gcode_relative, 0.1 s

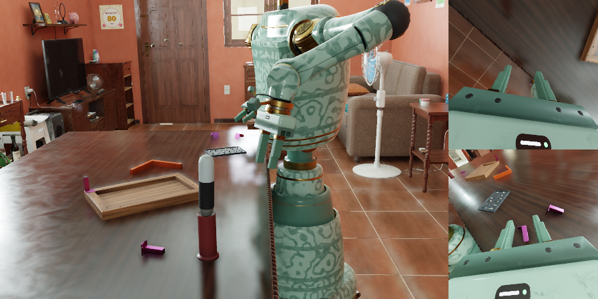R 106 -402 81, 81 44 -38, 48 -88 0, 39. L 334 521 162, 25 4 -97, 18 -98 0, 50. Base. Camera 723 1548 483, -26 -93 -26, -96 27 -3

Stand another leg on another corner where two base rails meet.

T1 G91 G1 X0.0 Y0.0 Z0.0 A0.0 B0.0 C0.0 S36.2
